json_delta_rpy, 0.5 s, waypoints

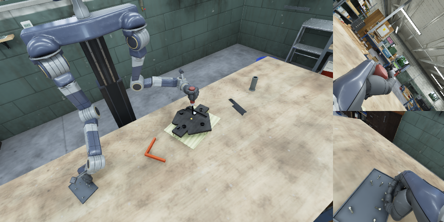R 339 -356 -2, 11 -27 -96, -90 -44 2, 0, tips 18 39 105, 20 52 107, 7 43 67, -10 41 59, -21 40 54. L 352 340 247, 64 -76 11, -76 -65 -11, 0, tips 36 -63 102, 20 -34 73, 6 -33 72, -9 -29 67, -21 -29 65. Base. Camera 941 -76 829, -67 30 -68, 50 86 -12

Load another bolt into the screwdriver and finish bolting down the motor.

{"right": {"position": {"x": 0.2, "y": -1.4, "z": 9.0}, "rotation": {"roll": 0.0, "pitch": 0.1, "yaw": 0.0}, "thumb": {"thumb_x": -0.2, "thumb_y": 3.4, "thumb_z": -1.2}, "index": {"index_x": -0.1, "index_y": -3.5, "index_z": -2.1}, "middle": {"middle_x": 0.0, "middle_y": 1.0, "middle_z": -3.4}, "ring": {"ring_x": 0.0, "ring_y": 1.7, "ring_z": -3.3}, "little": {"little_x": -0.1, "little_y": 1.5, "little_z": -2.7}}, "left": {"position": {"x": -0.7, "y": 0.0, "z": -3.2}, "rotation": {"roll": -1.2, "pitch": -0.2, "yaw": 0.0}, "grip": 0.01, "thumb": {"thumb_x": -2.7, "thumb_y": -3.1, "thumb_z": -0.8}, "index": {"index_x": 2.2, "index_y": -9.0, "index_z": -18.0}, "middle": {"middle_x": 0.0, "middle_y": -11.0, "middle_z": -17.0}, "ring": {"ring_x": -2.2, "ring_y": -14.0, "ring_z": -12.9}, "little": {"little_x": -0.9, "little_y": -10.9, "little_z": -17.7}}, "base": {"forward": -0.2, "left": 0.0, "turn_left": 0.0}}
